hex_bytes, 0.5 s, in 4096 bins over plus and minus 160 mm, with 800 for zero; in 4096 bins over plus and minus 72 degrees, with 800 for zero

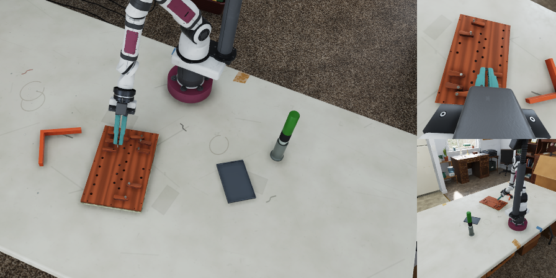R -166 1184 801, -9 79 -61, -100 -7 6, 6. Camera 1255, 9 82 57, 99 -11 0

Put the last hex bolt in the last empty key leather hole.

76D88B8807D07D68C9FFF
